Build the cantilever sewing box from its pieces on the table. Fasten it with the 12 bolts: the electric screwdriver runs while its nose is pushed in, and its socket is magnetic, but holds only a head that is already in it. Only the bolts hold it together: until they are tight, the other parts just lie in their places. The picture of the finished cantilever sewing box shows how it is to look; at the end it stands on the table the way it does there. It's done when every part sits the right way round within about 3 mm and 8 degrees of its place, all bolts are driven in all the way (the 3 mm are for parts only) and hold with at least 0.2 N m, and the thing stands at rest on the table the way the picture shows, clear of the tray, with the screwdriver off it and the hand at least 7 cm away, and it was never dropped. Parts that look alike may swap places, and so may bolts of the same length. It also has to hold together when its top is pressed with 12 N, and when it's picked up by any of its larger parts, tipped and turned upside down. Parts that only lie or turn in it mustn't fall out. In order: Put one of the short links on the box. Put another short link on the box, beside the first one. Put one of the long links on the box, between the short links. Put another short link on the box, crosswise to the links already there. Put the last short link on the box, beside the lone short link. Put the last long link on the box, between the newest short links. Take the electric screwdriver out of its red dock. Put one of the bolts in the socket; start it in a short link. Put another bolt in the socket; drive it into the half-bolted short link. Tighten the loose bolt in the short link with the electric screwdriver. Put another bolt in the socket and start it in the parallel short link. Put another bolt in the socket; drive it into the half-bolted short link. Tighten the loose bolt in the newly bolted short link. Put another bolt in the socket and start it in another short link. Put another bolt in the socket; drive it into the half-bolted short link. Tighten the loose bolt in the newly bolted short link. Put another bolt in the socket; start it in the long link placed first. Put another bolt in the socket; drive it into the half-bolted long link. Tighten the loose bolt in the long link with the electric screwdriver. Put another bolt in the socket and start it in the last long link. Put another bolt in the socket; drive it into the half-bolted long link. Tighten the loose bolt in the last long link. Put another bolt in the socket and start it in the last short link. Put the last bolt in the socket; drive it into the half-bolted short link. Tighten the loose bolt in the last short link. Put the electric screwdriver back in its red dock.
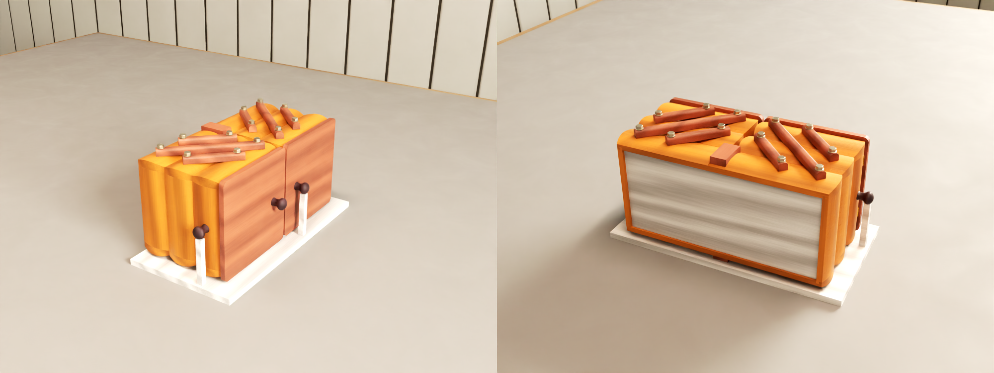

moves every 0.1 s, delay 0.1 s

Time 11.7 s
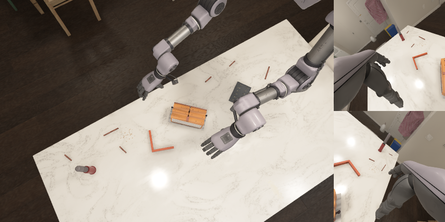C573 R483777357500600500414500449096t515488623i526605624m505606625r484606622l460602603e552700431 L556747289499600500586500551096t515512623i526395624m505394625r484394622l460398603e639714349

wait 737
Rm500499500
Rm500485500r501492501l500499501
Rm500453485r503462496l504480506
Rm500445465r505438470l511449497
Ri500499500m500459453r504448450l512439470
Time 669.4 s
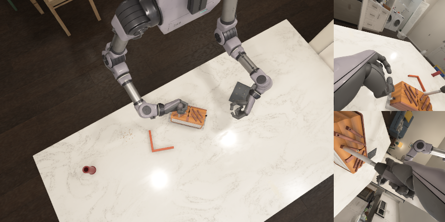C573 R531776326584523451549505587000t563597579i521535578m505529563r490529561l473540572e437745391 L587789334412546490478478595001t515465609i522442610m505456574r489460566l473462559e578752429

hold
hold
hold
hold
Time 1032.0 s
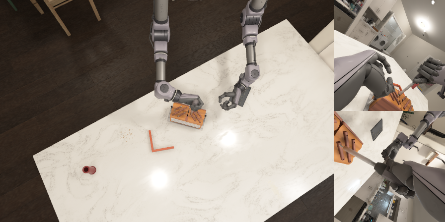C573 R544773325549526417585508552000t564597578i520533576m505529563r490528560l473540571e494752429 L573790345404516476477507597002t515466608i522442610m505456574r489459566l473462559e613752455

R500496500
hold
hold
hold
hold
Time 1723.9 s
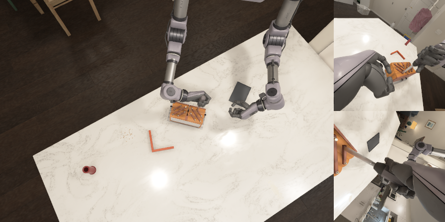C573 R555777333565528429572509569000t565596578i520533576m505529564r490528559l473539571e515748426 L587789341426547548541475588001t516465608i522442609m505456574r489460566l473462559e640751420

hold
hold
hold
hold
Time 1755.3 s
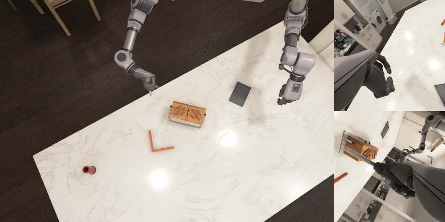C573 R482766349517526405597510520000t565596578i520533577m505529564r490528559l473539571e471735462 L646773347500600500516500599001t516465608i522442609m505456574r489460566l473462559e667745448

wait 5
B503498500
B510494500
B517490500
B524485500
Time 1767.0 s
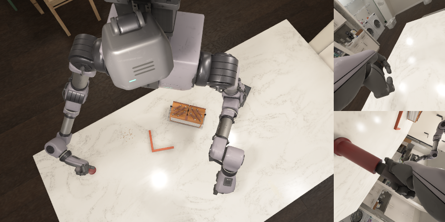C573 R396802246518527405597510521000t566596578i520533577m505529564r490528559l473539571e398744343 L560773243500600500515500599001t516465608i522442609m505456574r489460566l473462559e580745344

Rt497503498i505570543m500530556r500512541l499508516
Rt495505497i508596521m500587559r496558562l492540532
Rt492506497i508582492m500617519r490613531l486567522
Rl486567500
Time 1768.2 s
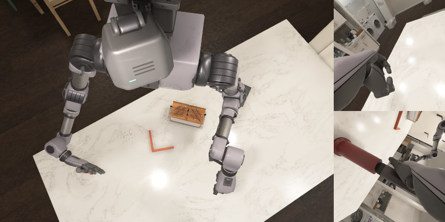C573 R396802246517527405597510521030t557604574i530643597m505653602r480644598l456621587e398744343 L560773243500600500515500599001t516465608i522442609m505456574r489460566l473462559e580745344

R501500503t498501500
R501500507t499500500l500502498
R503499513
R505496516
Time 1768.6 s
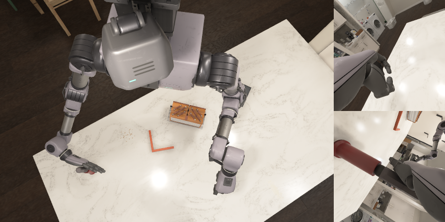C573 R396802248517527405597510521029t555604574i530643597m505653602r480644598l456623585e398744345 L560773243500600500515500599001t516465608i522442609m505456574r489460566l473462559e580745344

R506491518
R505484516
R503473510
R501464504
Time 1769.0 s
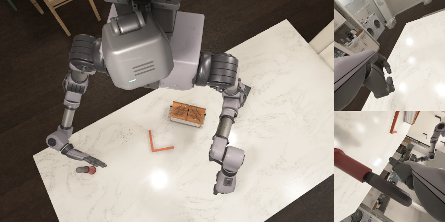C573 R399795255517528405597510521029t555604574i530643597m505653602r480644598l456623585e396742358 L560773243500600500515500599001t516465608i522442609m505456574r489460566l473462559e580745344

R500459502
R500460502
R500461501
R500462500
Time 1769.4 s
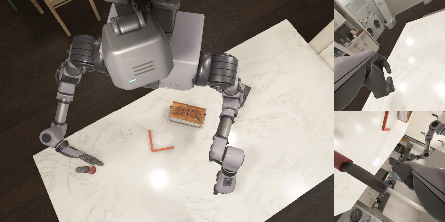C573 R399778255517528405597510520029t555604574i530643597m505653602r480644598l456623585e388736366 L560773243499600500515500599001t516465608i522442609m505456574r489460566l473462559e580745344

R500470500
R500481501
R500491501
R500497501
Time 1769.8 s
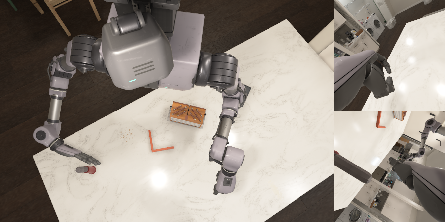C573 R399769256517528405597510521029t555604574i530643597m505653602r480644598l456623585e383731369 L560773243500600500515500599001t516465608i522442609m505456574r489460566l473462559e580745344

hold
hold
hold
hold
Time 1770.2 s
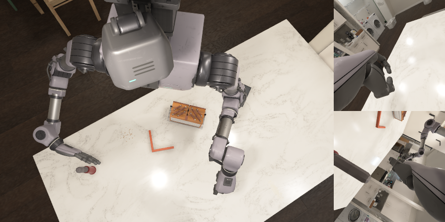C573 R399769256517527405597510521029t555604574i530643597m505653602r480644598l456623585e383731369 L560773243500600500515500599001t516465608i522442609m505456574r489460566l473462559e580745344

hold
hold
hold
hold
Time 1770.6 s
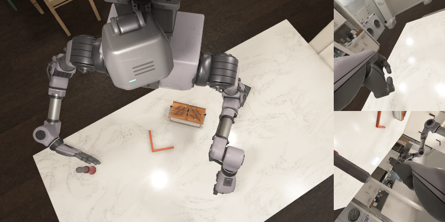C573 R399769256517527405597510521029t555604574i530643597m505653602r480644598l456623585e383731369 L560773243500600500515500599001t516465608i522442609m505456574r489460566l473462559e580745344

done
